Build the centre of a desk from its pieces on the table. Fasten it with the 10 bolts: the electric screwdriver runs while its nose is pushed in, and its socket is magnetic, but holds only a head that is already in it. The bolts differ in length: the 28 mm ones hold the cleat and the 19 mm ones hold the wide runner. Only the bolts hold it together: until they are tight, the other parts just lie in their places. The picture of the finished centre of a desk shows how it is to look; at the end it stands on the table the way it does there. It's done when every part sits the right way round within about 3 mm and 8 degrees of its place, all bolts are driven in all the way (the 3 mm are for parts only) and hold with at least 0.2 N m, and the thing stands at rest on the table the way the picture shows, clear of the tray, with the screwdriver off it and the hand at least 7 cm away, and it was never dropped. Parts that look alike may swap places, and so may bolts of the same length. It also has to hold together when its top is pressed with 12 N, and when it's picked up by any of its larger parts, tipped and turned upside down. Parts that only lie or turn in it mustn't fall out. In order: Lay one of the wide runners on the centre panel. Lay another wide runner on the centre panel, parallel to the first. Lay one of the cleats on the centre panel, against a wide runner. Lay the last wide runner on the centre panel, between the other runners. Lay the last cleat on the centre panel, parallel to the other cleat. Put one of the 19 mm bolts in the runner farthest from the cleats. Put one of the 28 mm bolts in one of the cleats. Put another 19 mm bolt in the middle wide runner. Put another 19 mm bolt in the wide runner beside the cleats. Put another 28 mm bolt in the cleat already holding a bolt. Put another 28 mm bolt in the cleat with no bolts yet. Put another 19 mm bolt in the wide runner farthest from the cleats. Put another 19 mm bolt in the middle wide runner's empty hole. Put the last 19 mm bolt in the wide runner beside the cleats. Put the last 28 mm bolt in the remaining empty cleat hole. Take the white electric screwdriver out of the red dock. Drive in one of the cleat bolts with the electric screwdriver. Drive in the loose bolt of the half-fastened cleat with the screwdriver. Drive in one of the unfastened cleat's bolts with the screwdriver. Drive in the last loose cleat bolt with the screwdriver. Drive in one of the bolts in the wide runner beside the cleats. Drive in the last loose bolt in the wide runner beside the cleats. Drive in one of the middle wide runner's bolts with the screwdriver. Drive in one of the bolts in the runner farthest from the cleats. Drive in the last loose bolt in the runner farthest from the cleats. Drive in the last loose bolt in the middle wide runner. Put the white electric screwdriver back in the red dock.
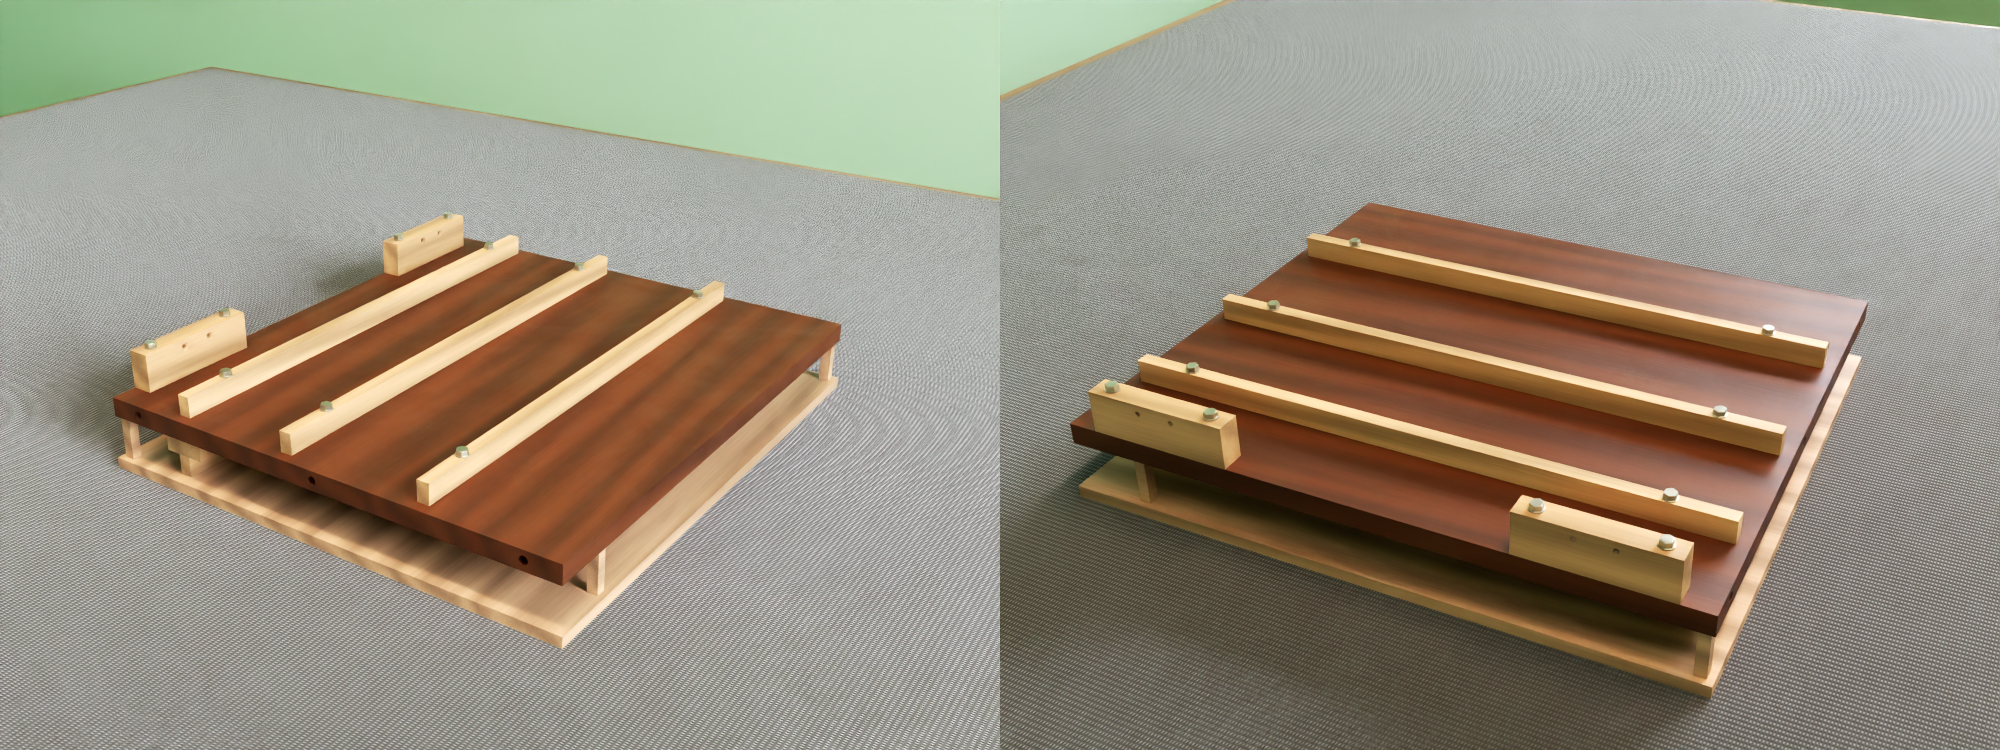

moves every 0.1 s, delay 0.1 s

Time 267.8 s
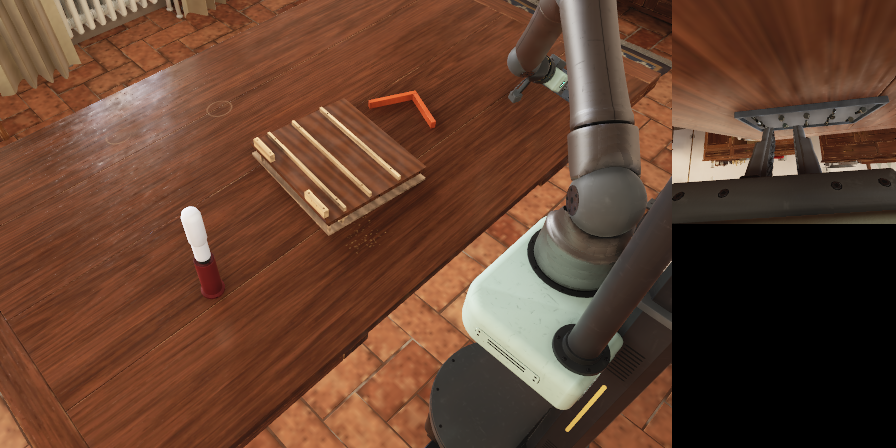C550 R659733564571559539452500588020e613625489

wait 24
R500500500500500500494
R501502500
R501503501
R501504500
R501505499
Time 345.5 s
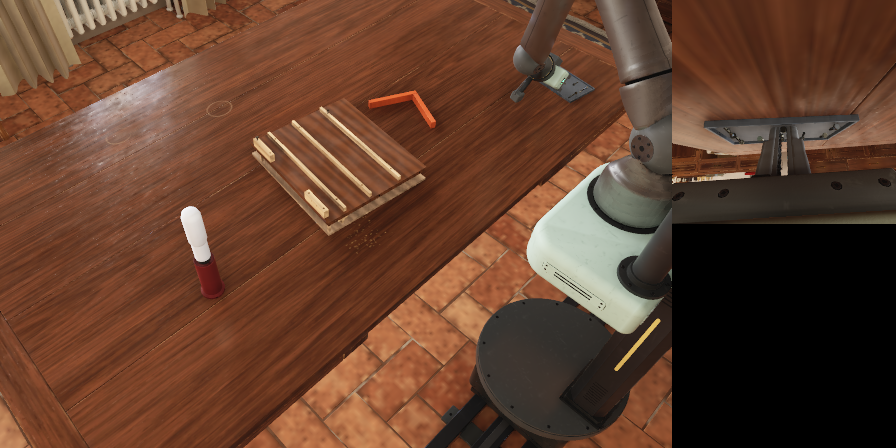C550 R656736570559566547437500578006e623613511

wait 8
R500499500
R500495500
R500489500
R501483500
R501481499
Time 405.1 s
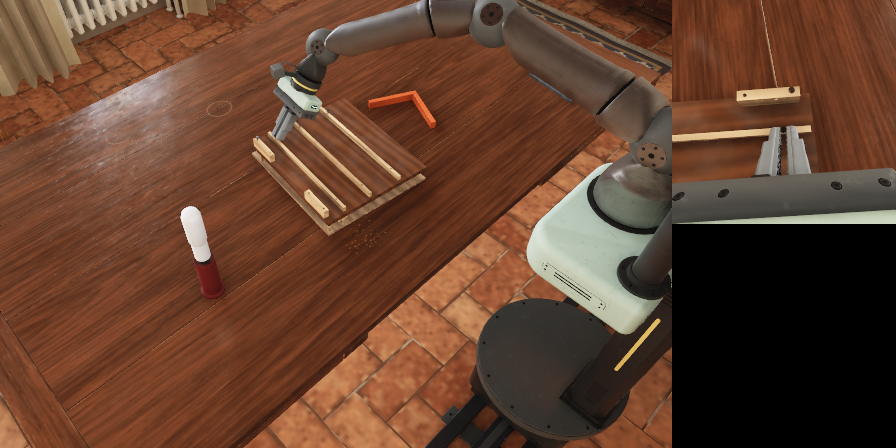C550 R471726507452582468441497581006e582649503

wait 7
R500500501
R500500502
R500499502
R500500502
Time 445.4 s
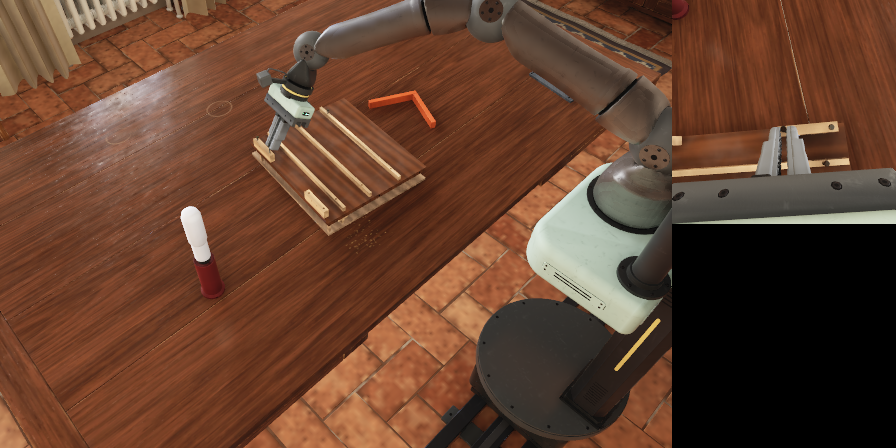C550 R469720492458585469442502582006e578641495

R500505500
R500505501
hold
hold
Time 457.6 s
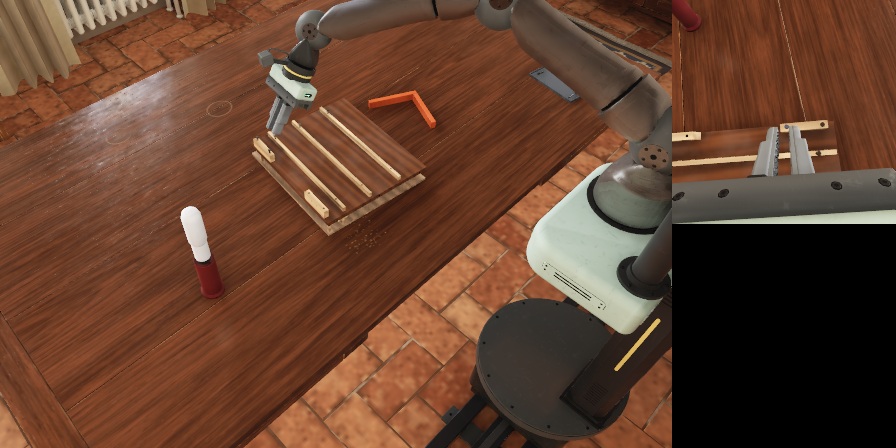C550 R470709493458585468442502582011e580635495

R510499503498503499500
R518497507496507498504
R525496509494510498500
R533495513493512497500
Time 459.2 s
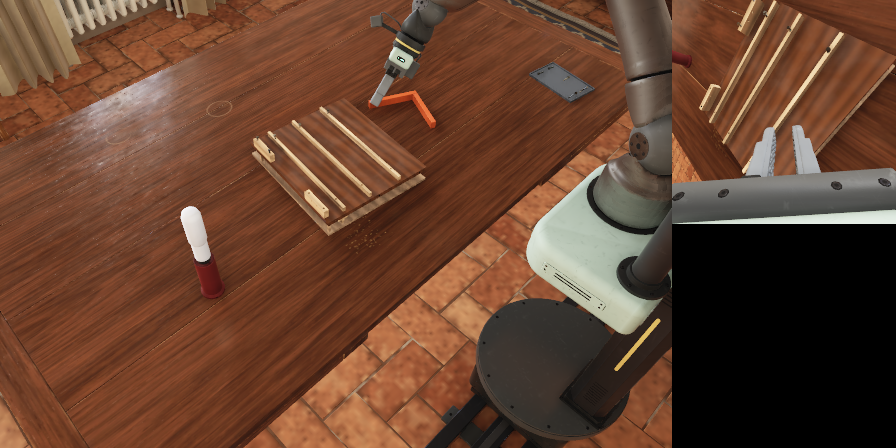C550 R529707514450578463516550585018e627610510

R542503516490513494500
R541503516489514494500
R540503515489514495500e528498503
R540503515489513495500
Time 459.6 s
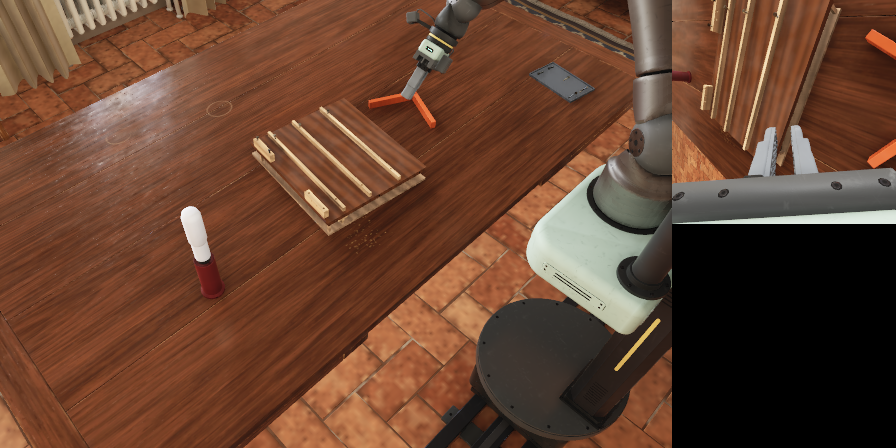C550 R548708521448576461538561570015e640608510

R541502515489513494500
R542502515489513494504
R543501515489513494500
R542502514489513494497
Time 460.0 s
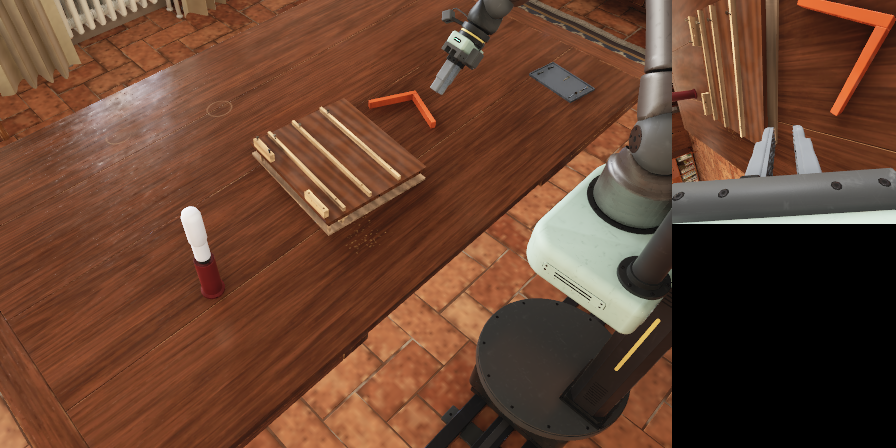C550 R567709527446574460555567549019e651606510

R542503513489513494500
R542503514489513494500
R540502515489512494500
R539501515488512494500
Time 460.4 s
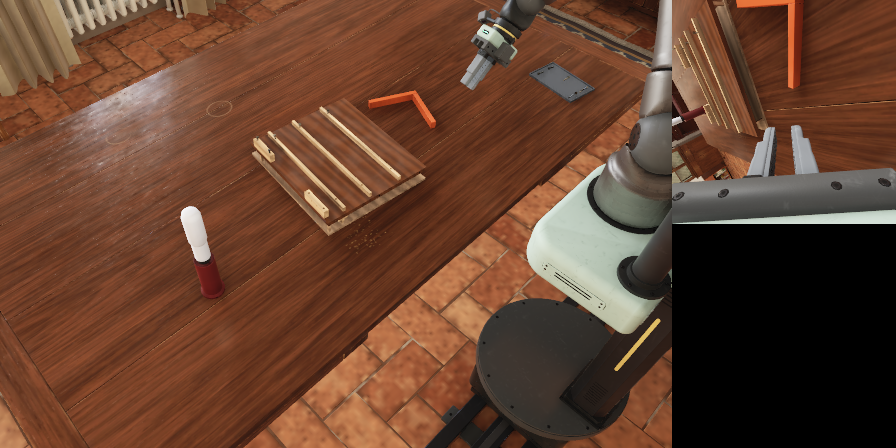C550 R586710533444572458569568524017e660605508

R539502513488512493500
R540502512489512493504
R540502514489512494500
R541502516488513494500
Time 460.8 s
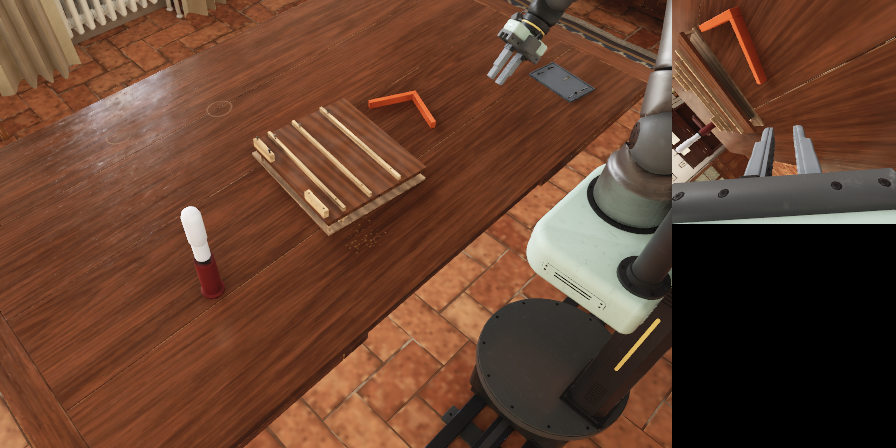C550 R604711539442569457578563498021e665606508

R540502516488512493500e514509504
R540502516488512493500
R540503517488512494500
R540504517488511494503
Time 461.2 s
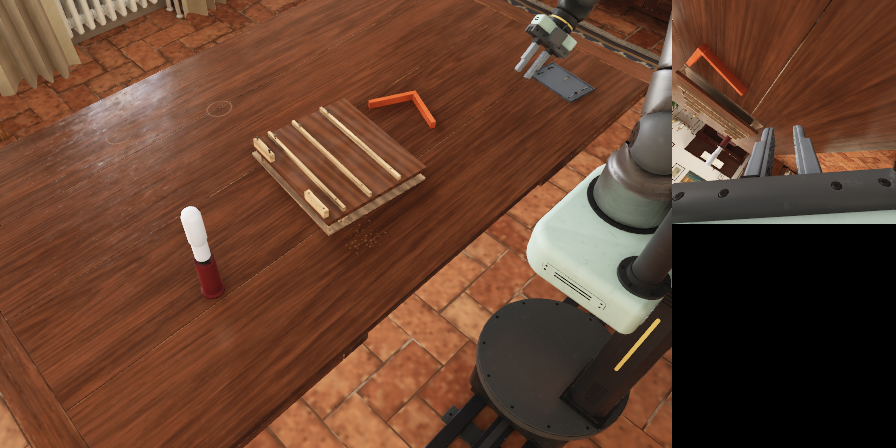C550 R622712546440567455580552471021e671609509

R539503516488511493500
R540503515488512493495
R541504515488512493500
R542506514487511493500
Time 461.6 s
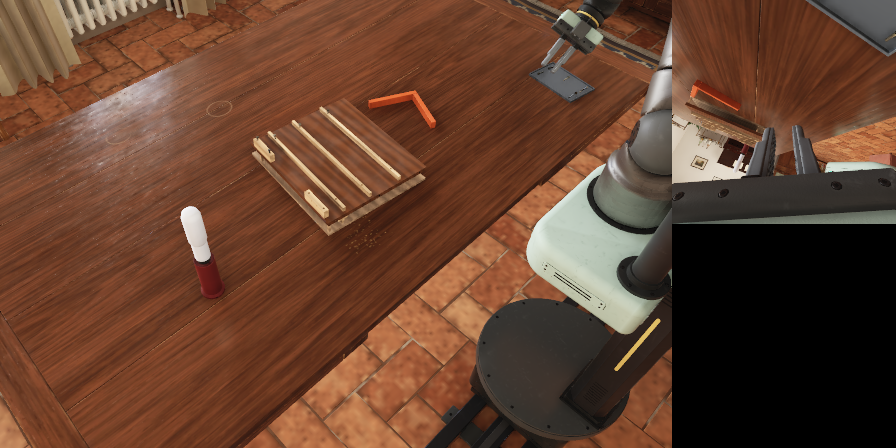C550 R640713553438564454577537448019e676615512

R542508512487511493500
R541512512488511493500
R541517514488510493500
R537521514489509493500
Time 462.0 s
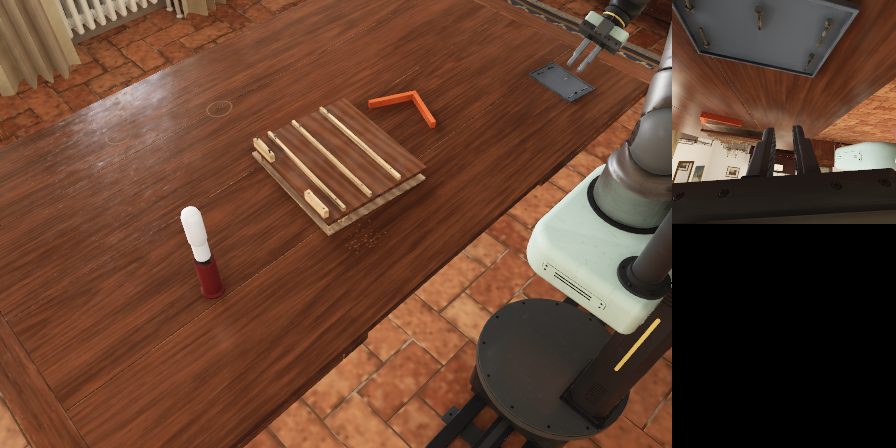C550 R659717559437561452569517430019e681625516

R530523511490508494500
R521523508493507496500
R513522505496504498500
R507517502498502498500
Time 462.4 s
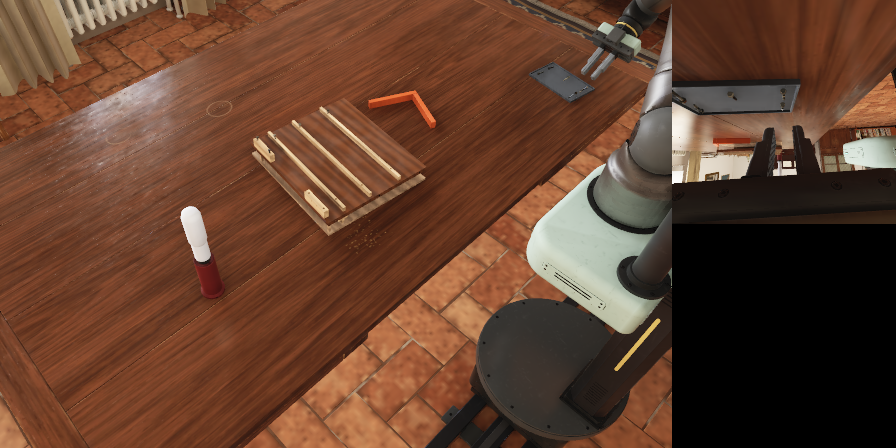C550 R672728563436559451561502421019e686640521

R502513501
R500508501500500500500
hold
hold
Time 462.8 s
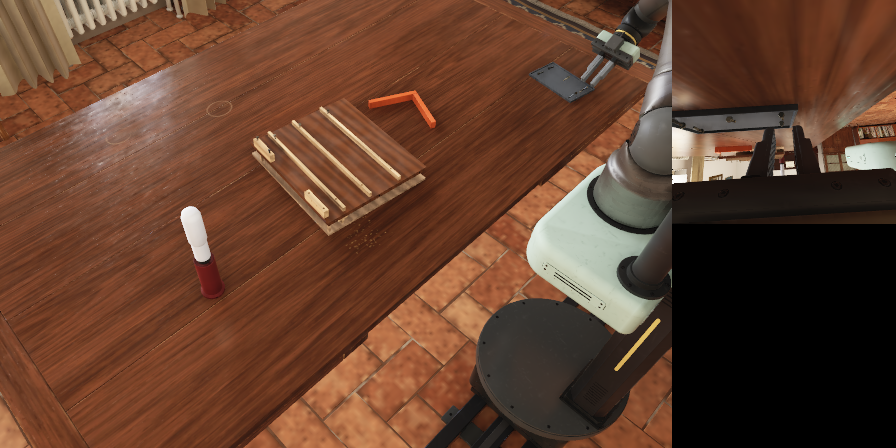C550 R673733564436559451561500421019e686646523

hold
R500500500
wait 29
R500501500500500500491
R500504501
R500506502
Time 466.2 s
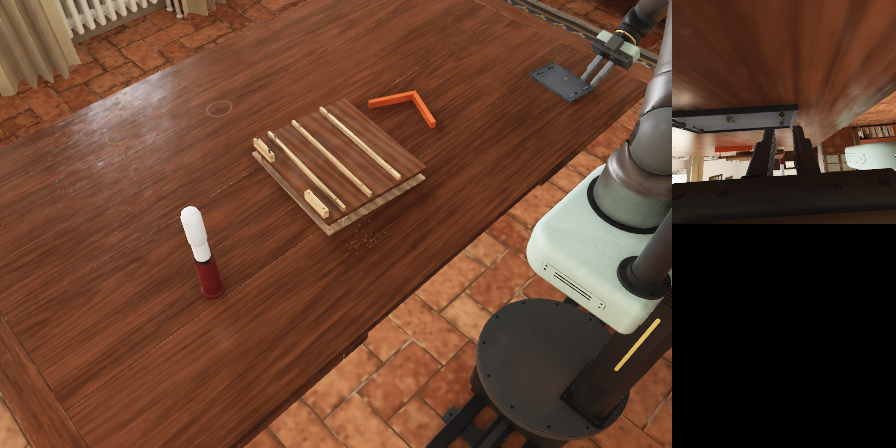C550 R673733564436559451561500421017e686646523

R500506502
R501505501
R501504500
R500502500
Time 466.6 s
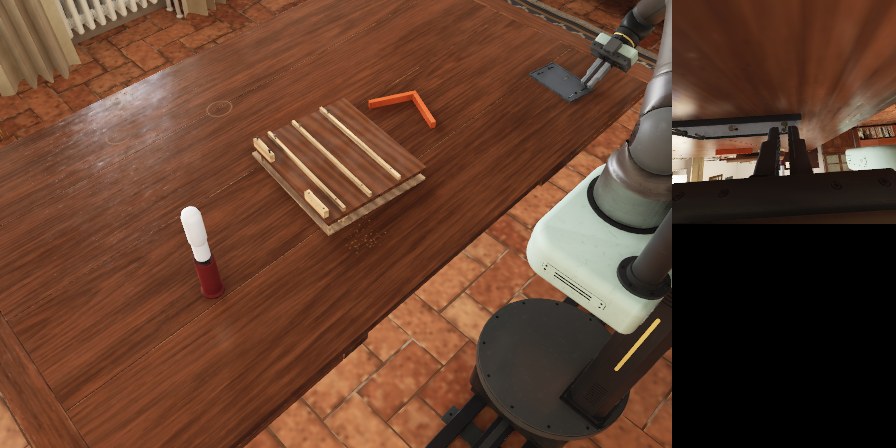C550 R673735564436559451561500421009e687648523

hold
R499500501
R498500501
hold
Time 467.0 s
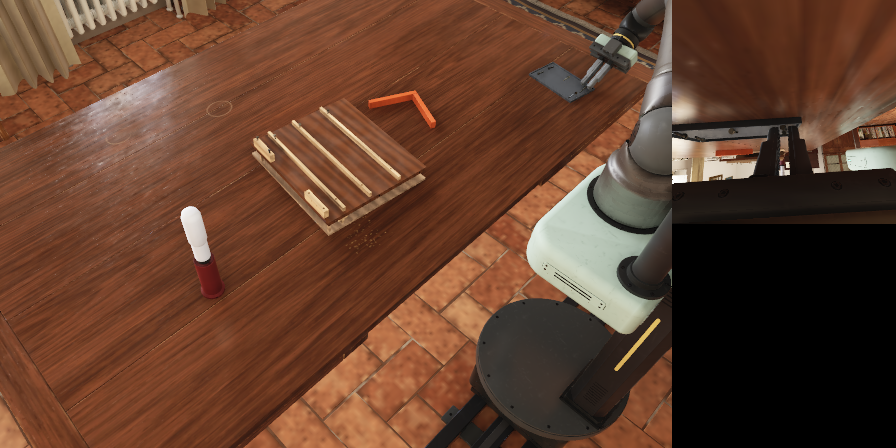C550 R673736565436559451561500421009e686649524

R500501501
hold
R500501500
R500501500
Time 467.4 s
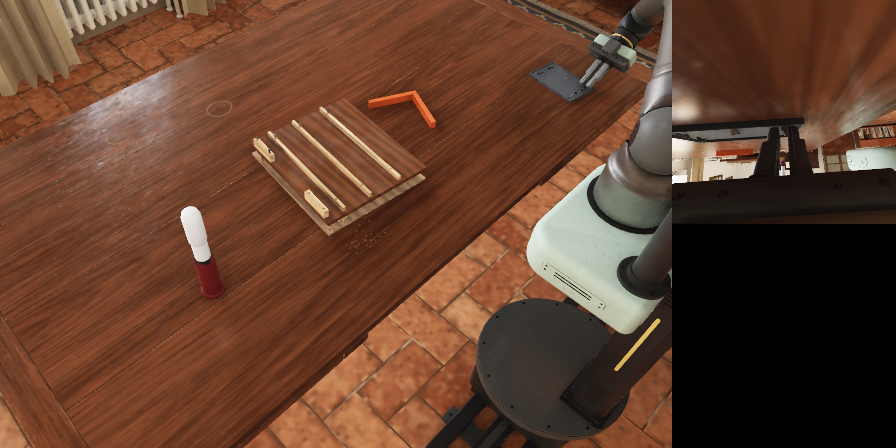C550 R672736565436559451561500421009e686649524

hold
R500500500500500500491
hold
hold
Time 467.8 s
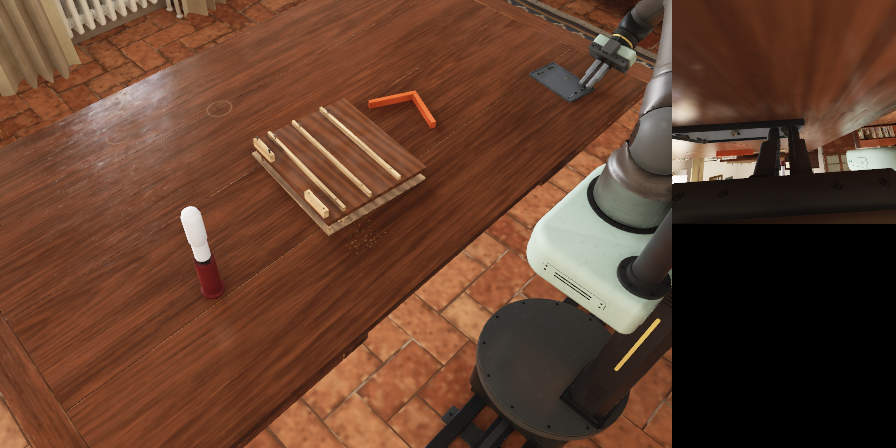C550 R672736565436559451561500421006e686649524

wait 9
R500499500
R500495500
R500489500
R500483499
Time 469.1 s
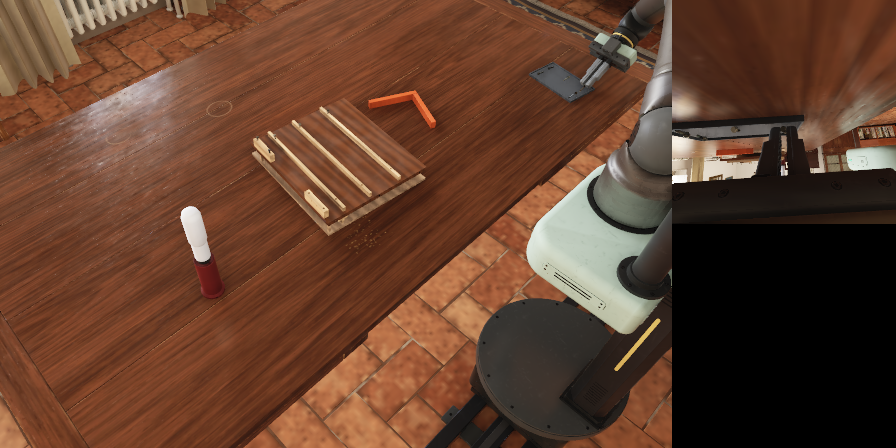C550 R672734565436559451561500421006e686649524

R500481498
R500486499
R500493501
R500497501
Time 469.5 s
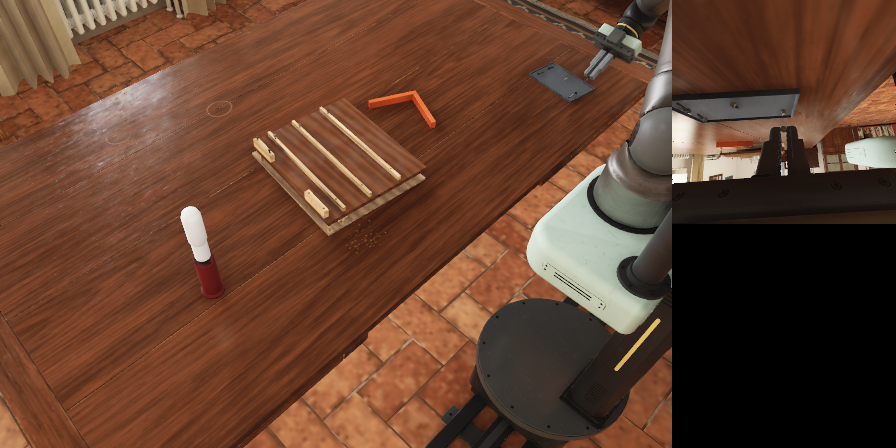C550 R672728564436559451561500421006e686643522

hold
hold
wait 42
R496497497502499501500
R490494493504497502500
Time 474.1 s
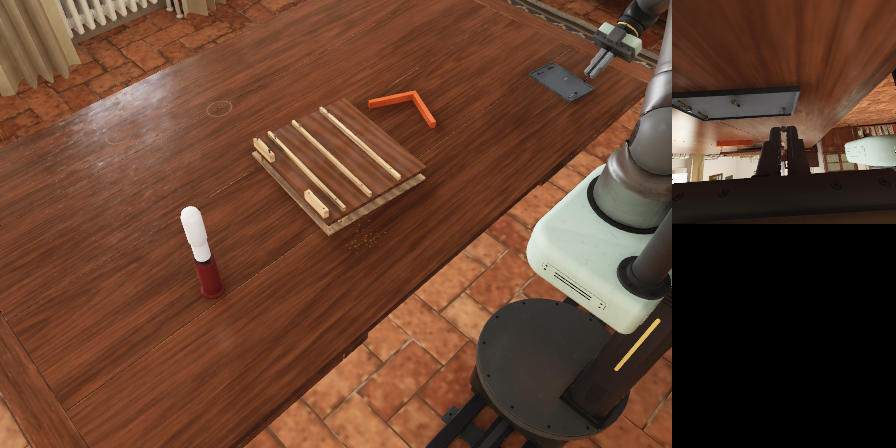C550 R672727565436559451561500421006e686643522

R482489489506494503500e498476492
R474484485508492505500
R468479481511491506500
R464477480512489507500
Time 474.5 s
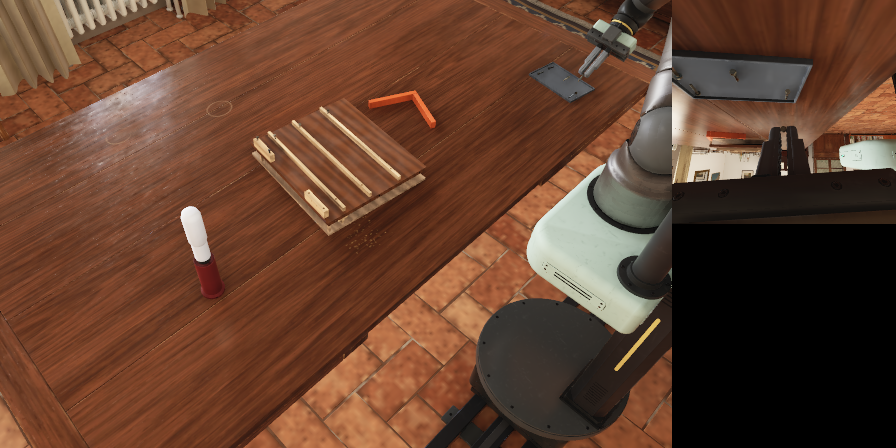C550 R665723560437560451567510426006e685632519

R462481479512488507500
R462486479512488507500
R462491479512489507500
R462494478511489507500
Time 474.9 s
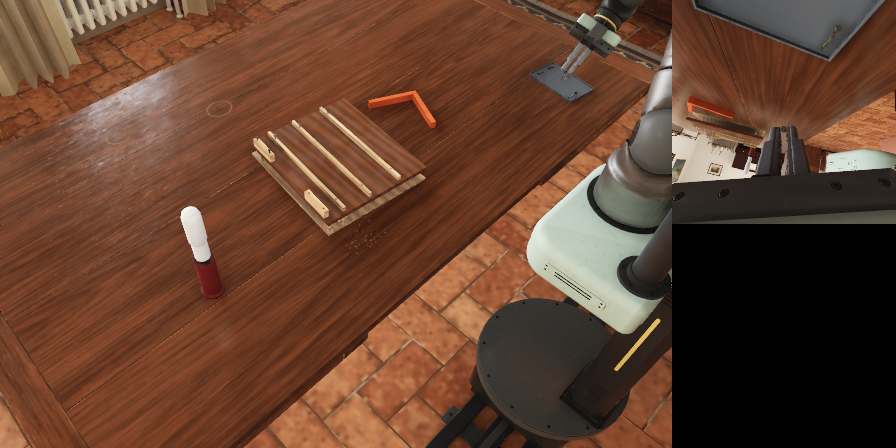C550 R646714550439564453577533445006e678614511

R464496478511488507500
R466497478512488507500
R465497478512488507500
R462498479511487506500
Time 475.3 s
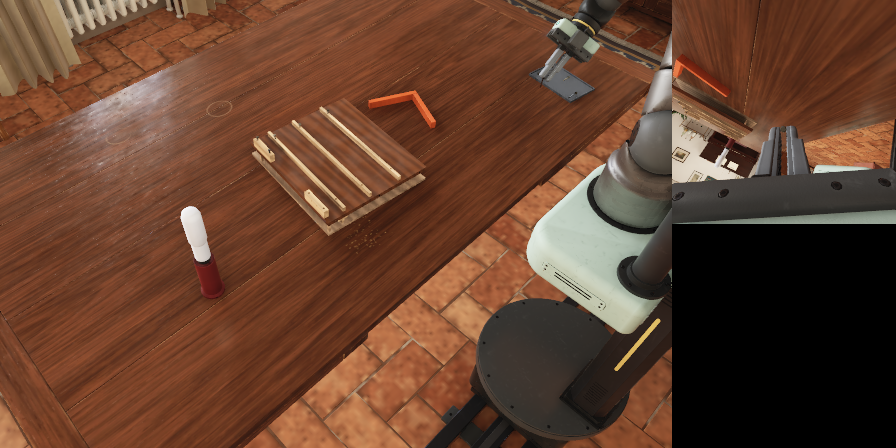C550 R631713541441566453581547465006e675608507

R462498479511487506500
R464498478512488507500e494491492
R464497478511488507500
R463496479511487507500
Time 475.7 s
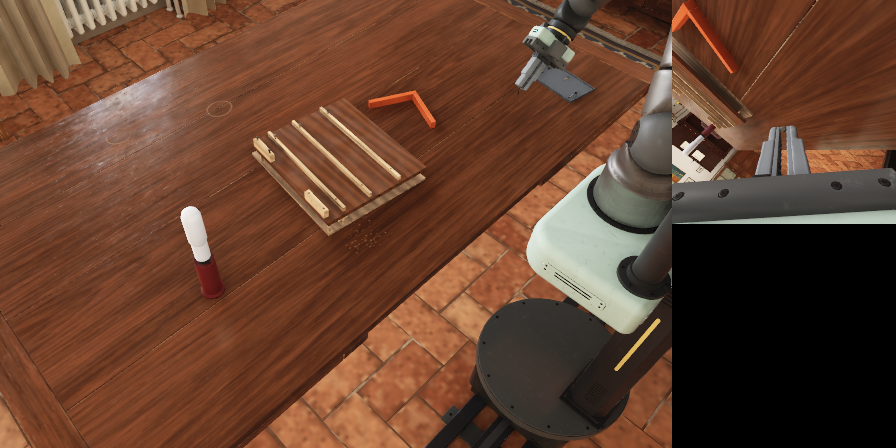C550 R614712531444569454580559491006e670603504

R462496479511487507500
R462496479511488506500
R462497479511487506500
R462497478510487506500
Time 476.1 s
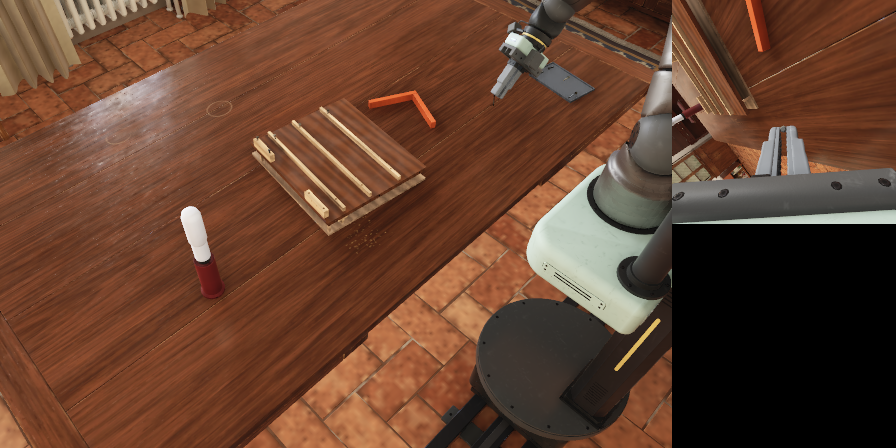C550 R597710522446571455573566517006e665600502

R461497478510487507500
R460497476510486507500
R461497477510486506500
R463497479511487506500
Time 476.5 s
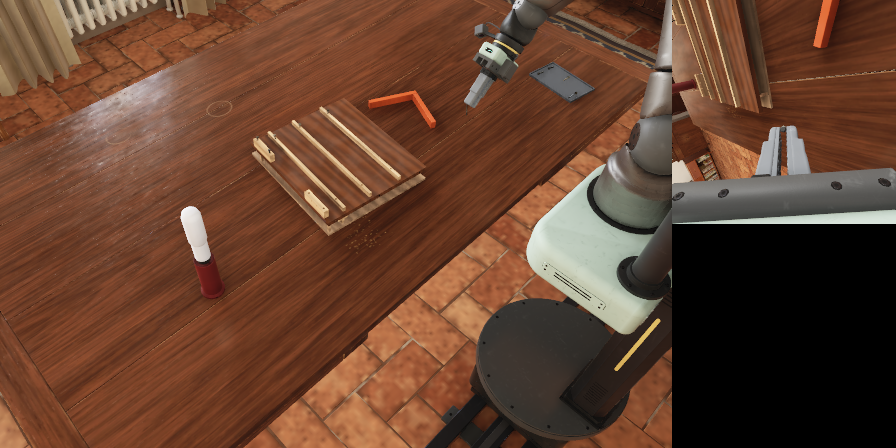C550 R577709511449574455558568545006e656599502

R465497479510487507500
R466497478510486506500
R464497478510486506500
R463496478510486506500
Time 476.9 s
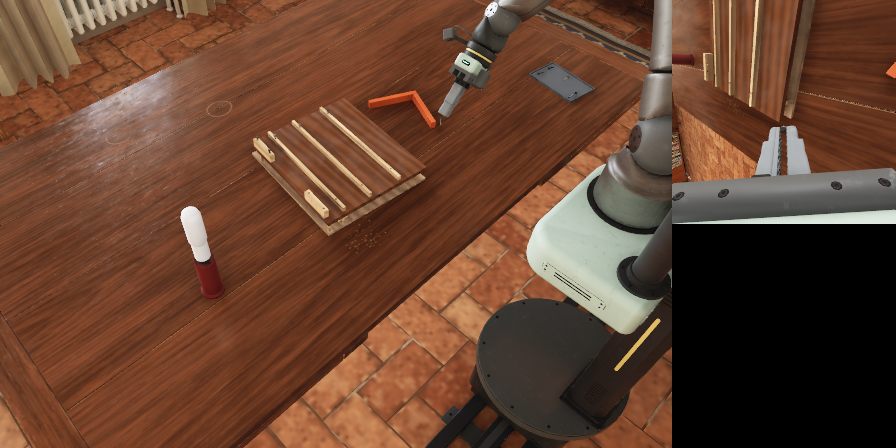C550 R563708503451576457542564564006e650598502

R463496479509486506500
R462496478509486506500
R463496478509486506500
R464496478509486506500
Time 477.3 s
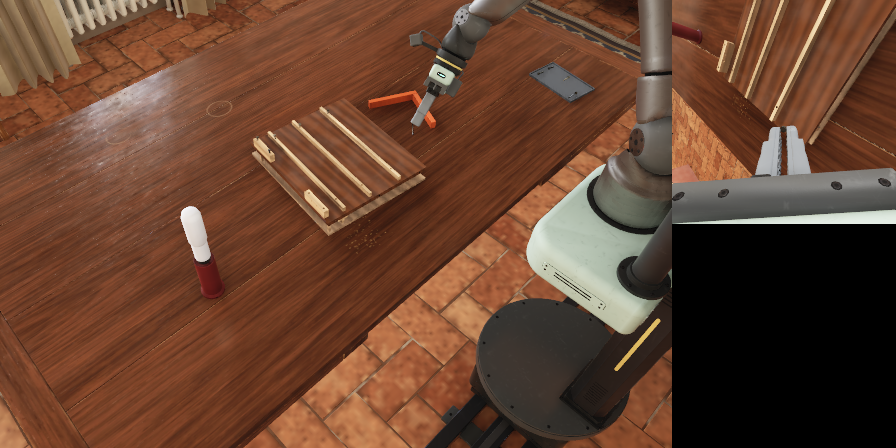C550 R546706493454578457521556580006e638599502

R464497477509486506500
R463499476509486506500
R463499477509485506500
R463498479509485506500
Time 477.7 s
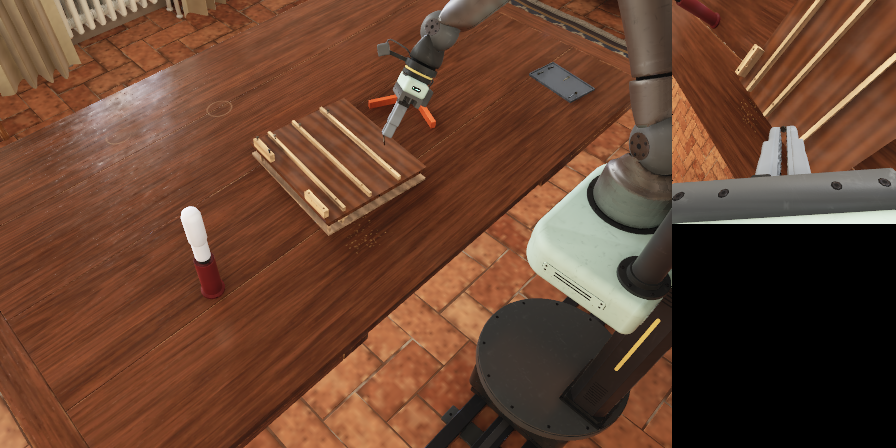C550 R527705481457580459494543590006e622602500

R464497479509485506500
R464496478509485506500
R464498477508486505500
R463501476508485505500
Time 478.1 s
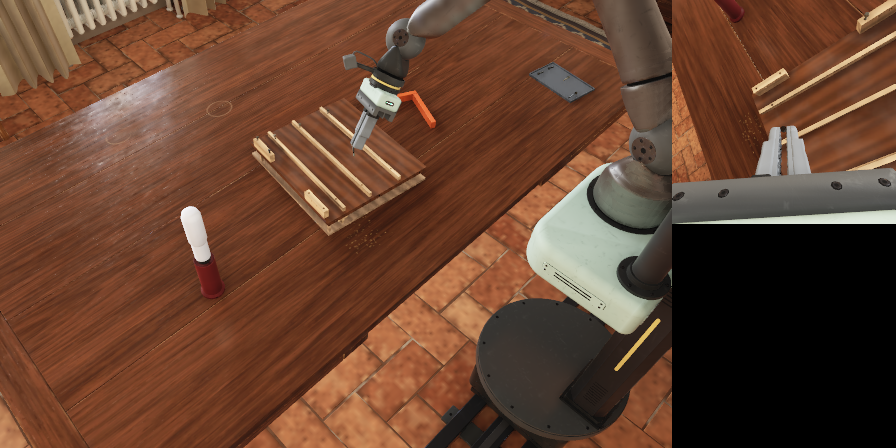C550 R513704473459582460472531591006e611604497

R465505477508485505500
R468508480507487505500
R473512485506490505500
R480516489504492503500
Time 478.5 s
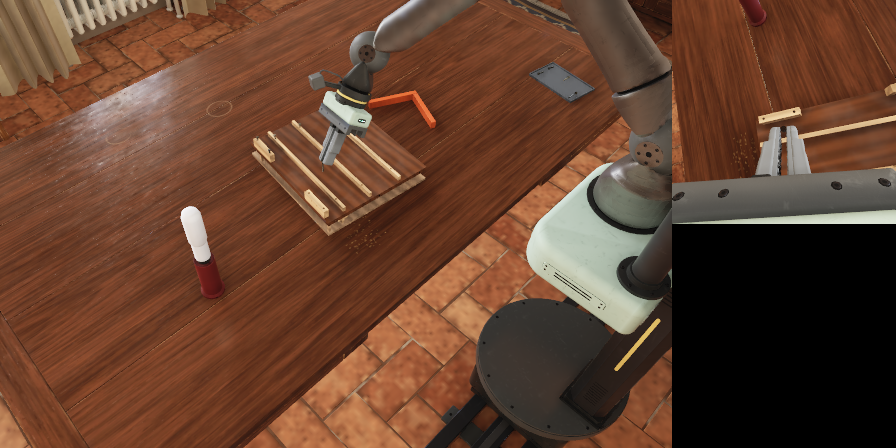C550 R497706463462584460450518585006e597610493

R488518493503495502500
R495519498
R499515500
R500510500
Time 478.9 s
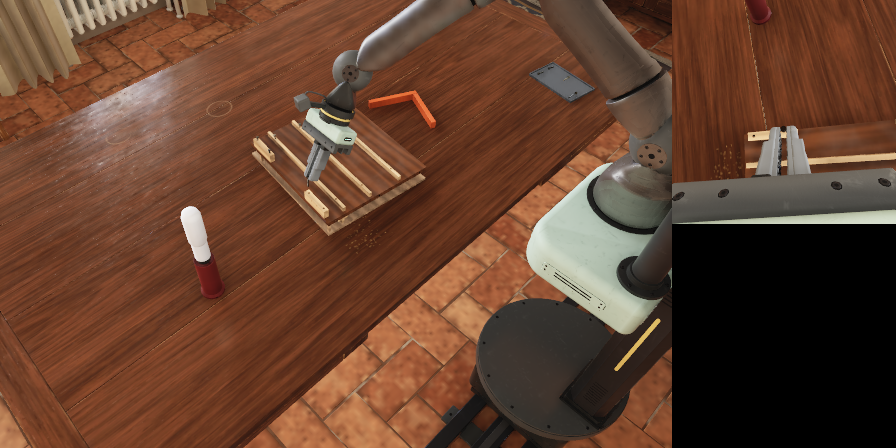C550 R491713460463584461443512581006e590617492

R500506500
R500503501
R500501501
hold
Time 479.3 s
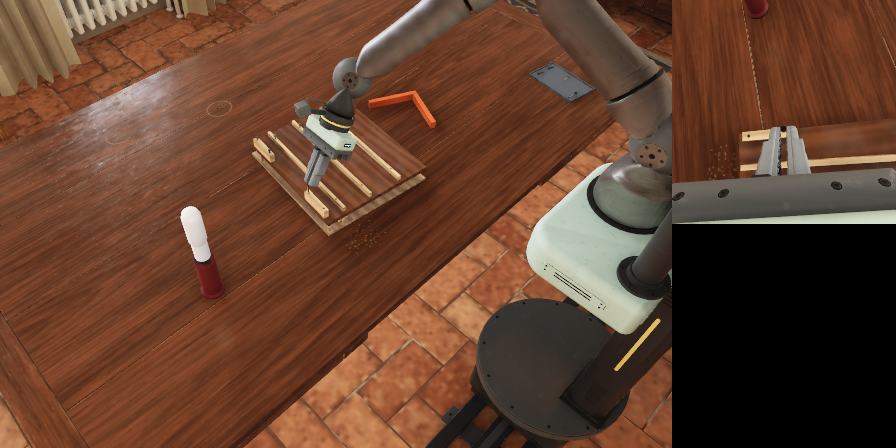C550 R491717460463584461443512581006e589619492

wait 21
R500501500
R500502500
R501502500
hold
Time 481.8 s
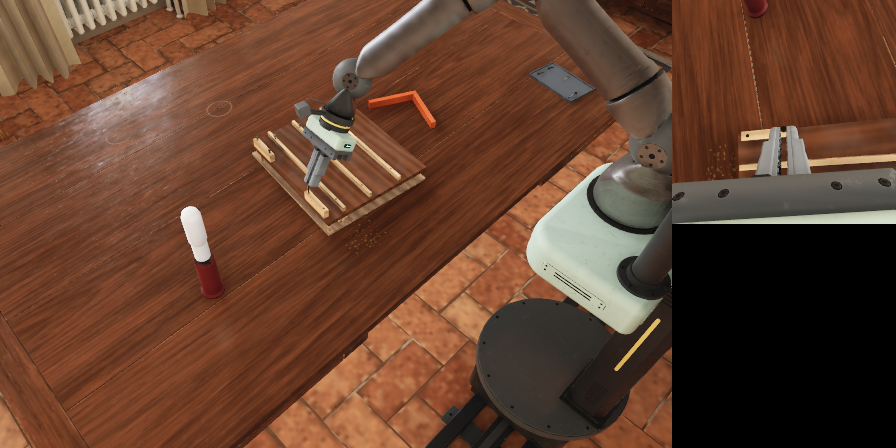C550 R491717461463584461443512581006e589619492

hold
R500500500
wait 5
R500502500
R500504500
R500504500
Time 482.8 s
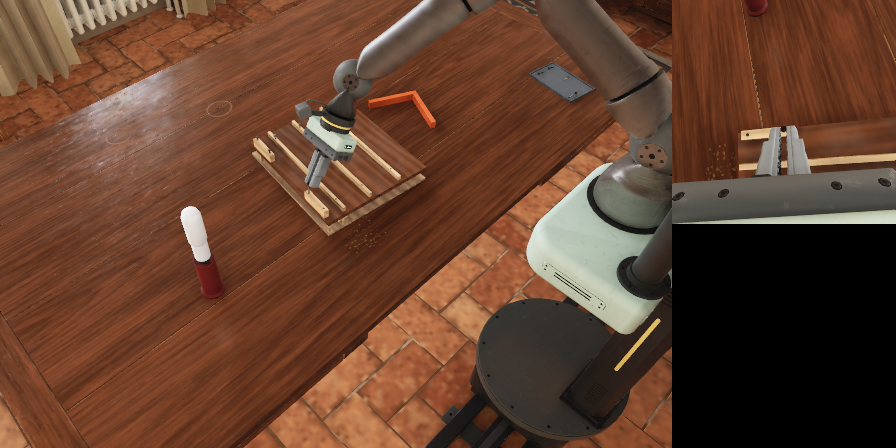C550 R491718461463584461443512581006e588619493

R500502499
hold
hold
R501502500
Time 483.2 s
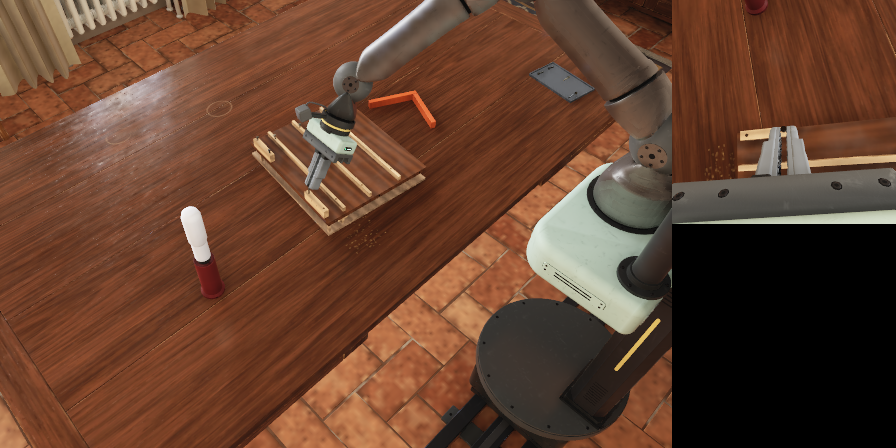C550 R491719460463584461443512581006e588619493

R501504501
R500505501
R500504501
R500504500
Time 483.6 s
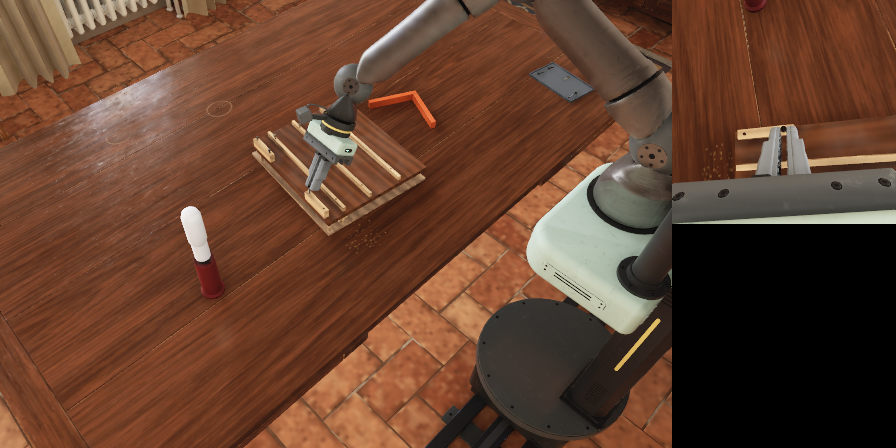C550 R491720461463584461443512581006e588620493

R499505500
R499505499
hold
hold
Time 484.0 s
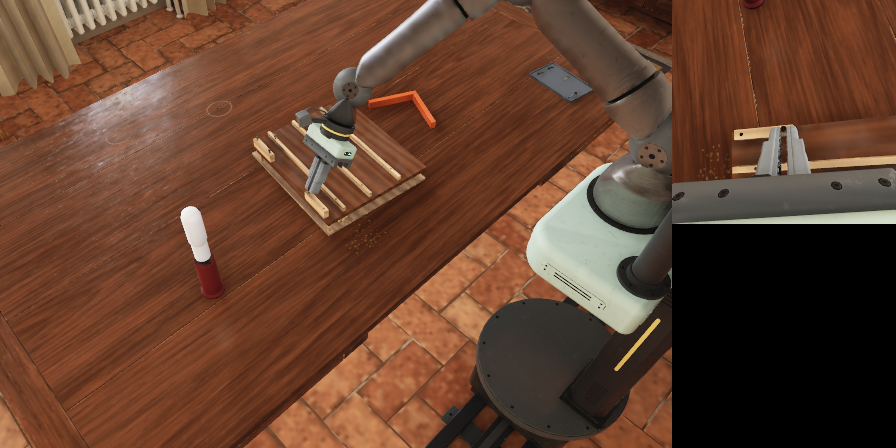C550 R491722460463584461443512581006e587622493

R500500500
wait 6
R500500500500499500515
R500500500500499500505
hold
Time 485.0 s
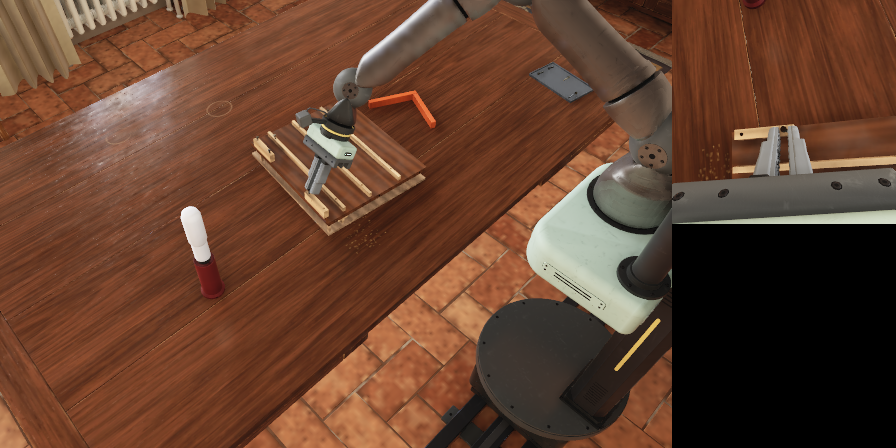C550 R491722460463584461443512581021e587622493

hold
R501499500
R501497501
R502492501
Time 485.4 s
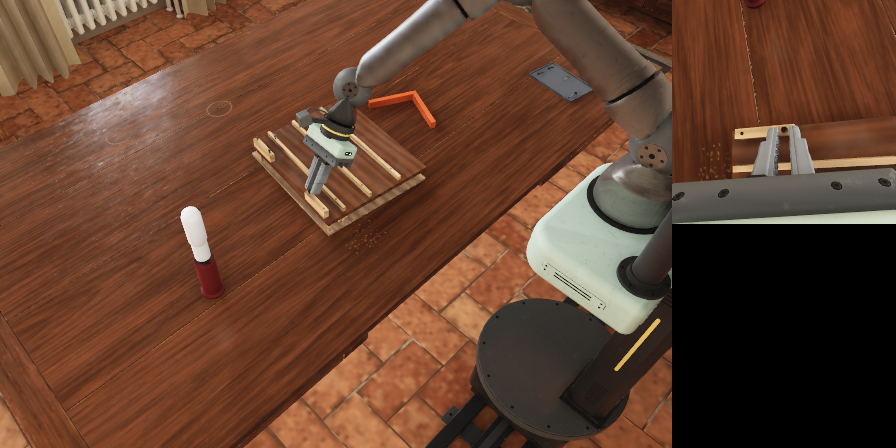C550 R491722460463584461443512581011e587622493

R502487502
R503482502
R502477502
R501477502
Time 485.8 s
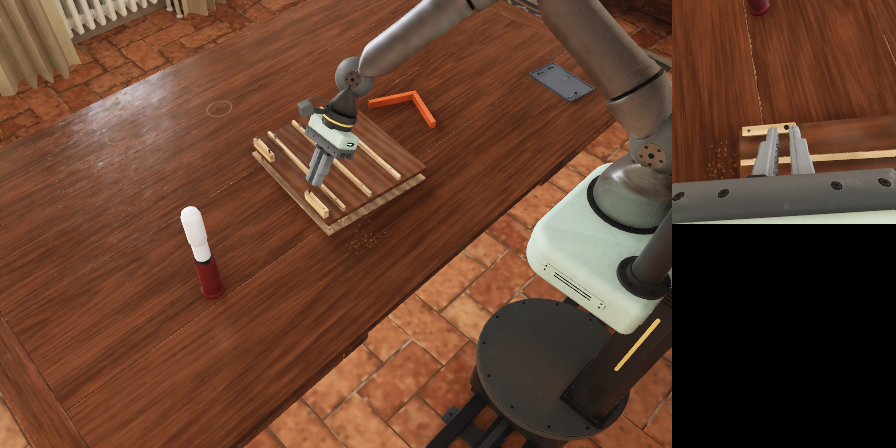C550 R492715461463584461442512581011e590618493

R501482501
R500489500
R500495500
hold
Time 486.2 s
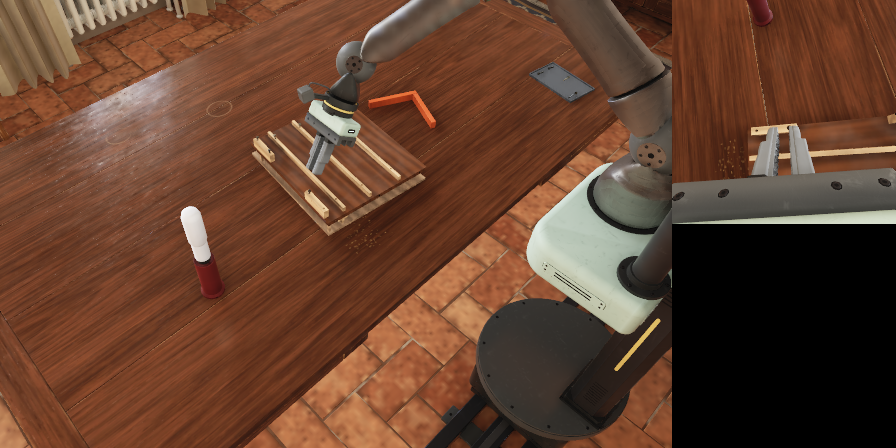C550 R493708462463584461443512581011e593614492

hold
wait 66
R505500504501500499500
R512499510502500498505
R521497516503500496500
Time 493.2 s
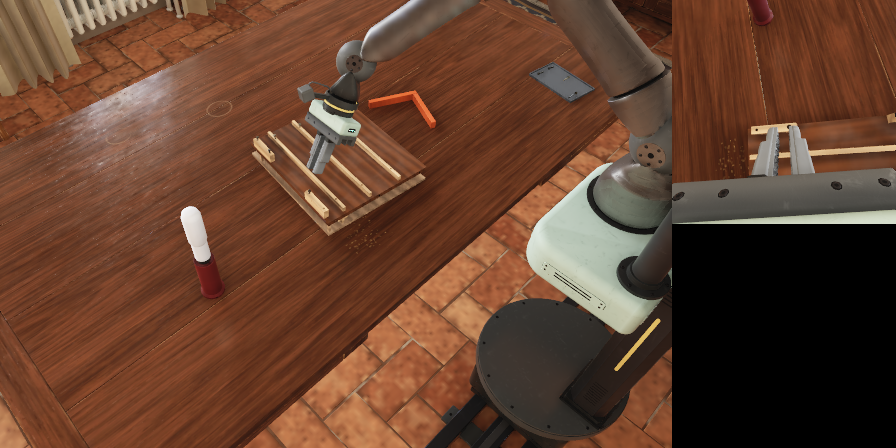C550 R494708463464585462443512581011e594612492

R528496522504500494500
R534495526506500493500
R539496529507500492500
R541499531506500491500
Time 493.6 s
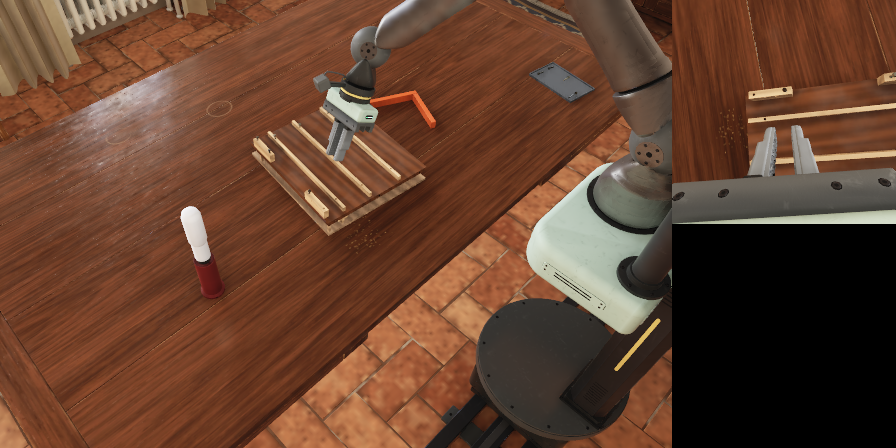C550 R508706473472591469444511582016e603604491

R540501533506499491503
R539501534507499491500
R540501533507500491496
R541503533507500491500
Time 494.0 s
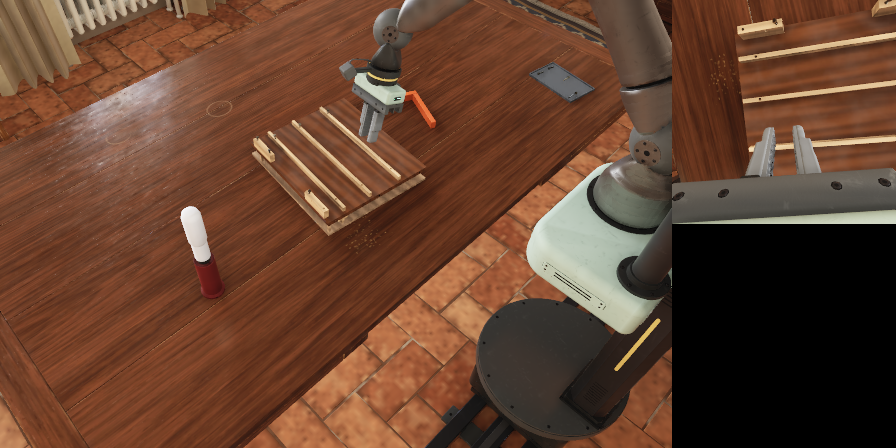C550 R524706486483596477445510583019e608600490

R542505534507499491500
R541505534507499491500e512494501
R540504534507500491500
R539504534507500491500
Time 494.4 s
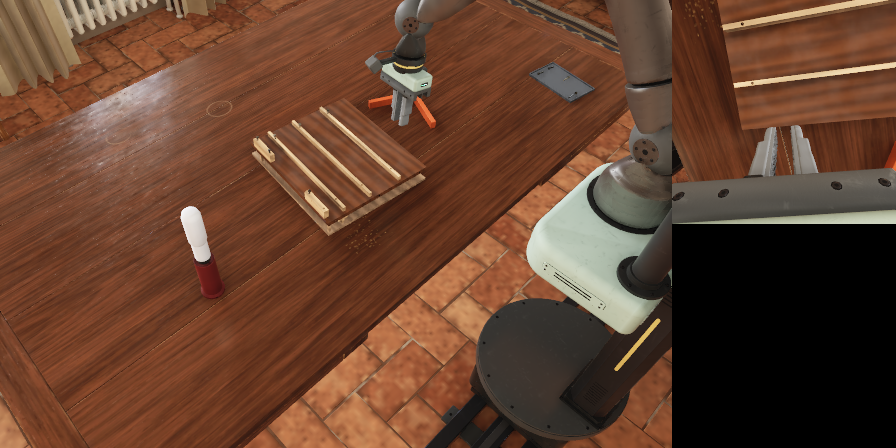C550 R543708500496599487445509583015e615596489

R539502533507499491500
R540502534507500491500
R543504534507500491505
R544504534507499491500
